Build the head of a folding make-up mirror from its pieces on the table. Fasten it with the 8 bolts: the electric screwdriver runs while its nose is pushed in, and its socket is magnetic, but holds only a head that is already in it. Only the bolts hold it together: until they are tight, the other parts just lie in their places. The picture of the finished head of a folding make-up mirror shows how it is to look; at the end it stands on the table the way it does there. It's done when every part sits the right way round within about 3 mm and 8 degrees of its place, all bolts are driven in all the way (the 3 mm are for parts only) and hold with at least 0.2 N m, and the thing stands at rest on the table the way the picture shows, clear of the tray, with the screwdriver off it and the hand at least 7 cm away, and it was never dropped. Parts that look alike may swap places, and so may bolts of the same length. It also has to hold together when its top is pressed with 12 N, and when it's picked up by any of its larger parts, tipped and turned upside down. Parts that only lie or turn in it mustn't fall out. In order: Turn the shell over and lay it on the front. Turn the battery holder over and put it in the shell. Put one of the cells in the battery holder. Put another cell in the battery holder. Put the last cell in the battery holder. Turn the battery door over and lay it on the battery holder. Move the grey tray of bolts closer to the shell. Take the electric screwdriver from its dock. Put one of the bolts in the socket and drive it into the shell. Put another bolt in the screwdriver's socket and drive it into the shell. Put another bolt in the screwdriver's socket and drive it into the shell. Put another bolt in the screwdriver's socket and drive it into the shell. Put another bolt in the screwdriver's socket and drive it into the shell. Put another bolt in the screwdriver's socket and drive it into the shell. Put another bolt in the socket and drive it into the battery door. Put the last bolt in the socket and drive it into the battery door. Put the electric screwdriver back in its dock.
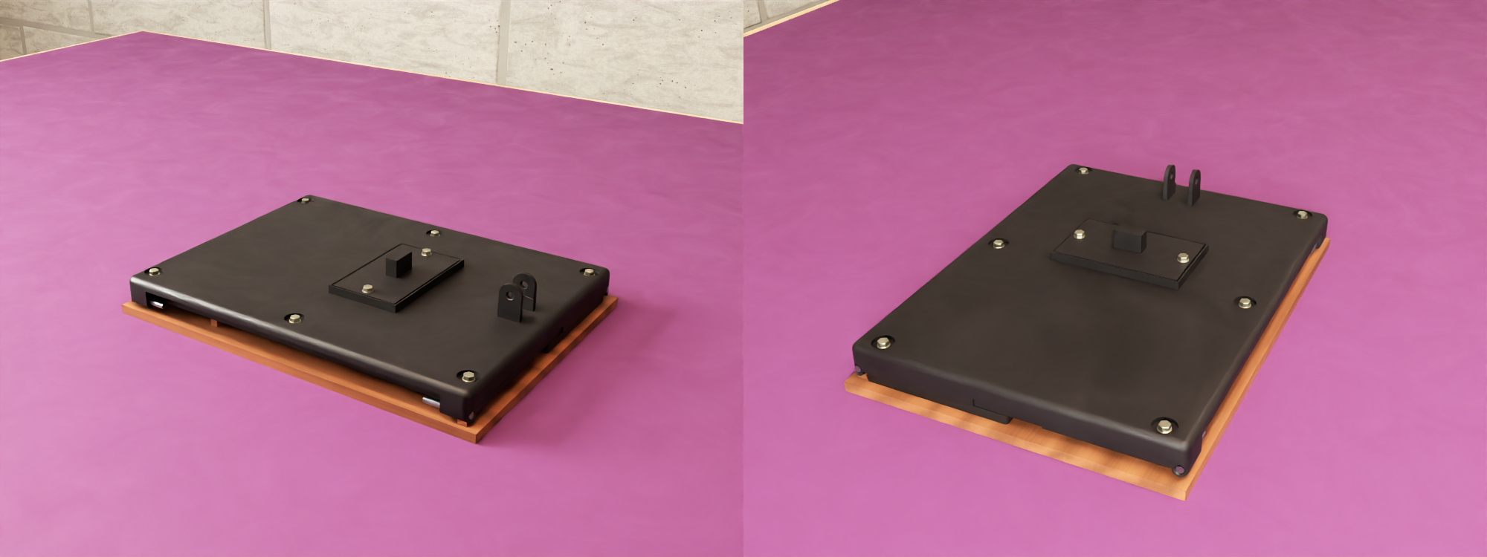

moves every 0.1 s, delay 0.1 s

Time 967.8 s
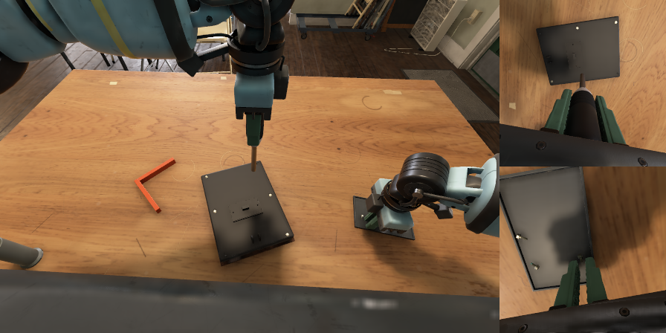C554 R584636301500600499487499401010e640556255 L507568316500600500504500600031e431520301 E503554

R500501500
hold
R500500500500500500497
hold
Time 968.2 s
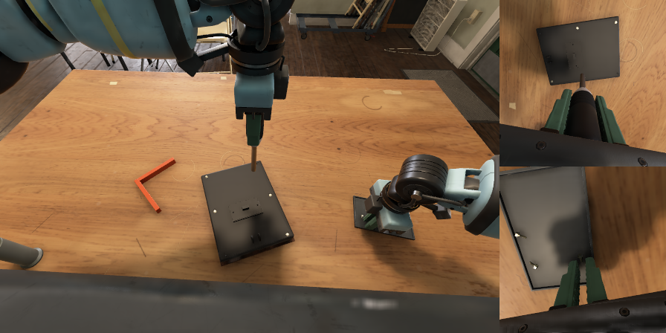C554 R584636301500600499487500401004e640556255 L507568316500600500504500600031e431520301 E503554

R501501501
hold
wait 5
R502501500
R503501500
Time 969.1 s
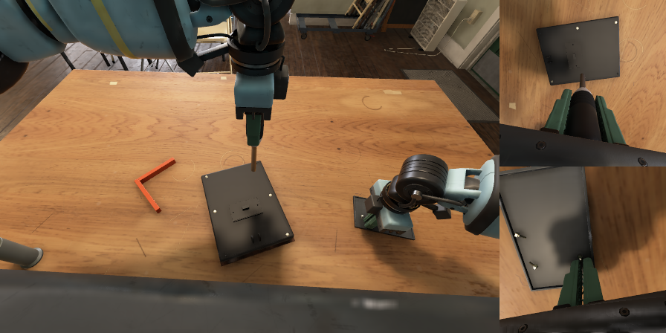C554 R584636301500600500487500401004e640556254 L507568316500600500504500600031e432520301 E503554

R503501500
R503500500500500500505
hold
R499500499
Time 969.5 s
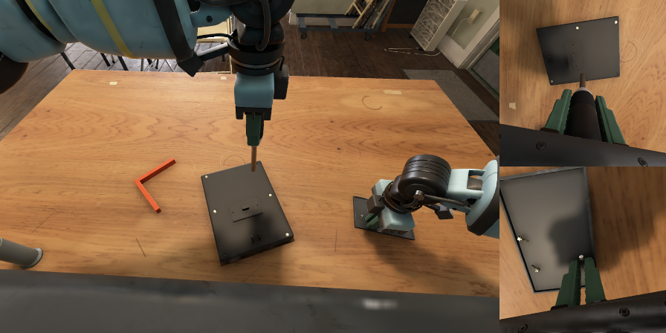C554 R585636301500600500487500401008e640555254 L507568316500600500504500600031e431520301 E503554

hold
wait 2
R498501500
R498502499
R498503499
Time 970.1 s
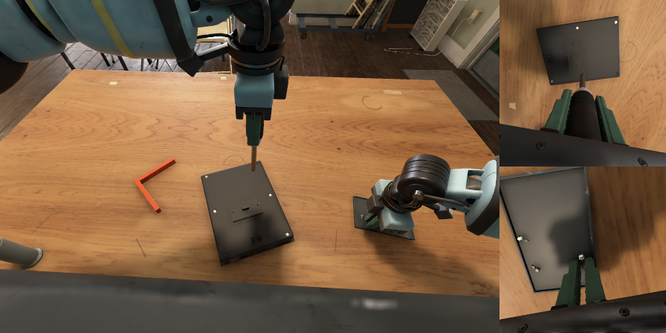C554 R585636301500600500487500401007e640556254 L507568316500600500504500600031e431520301 E503554

R499502499
hold
R500501499499500500497
hold
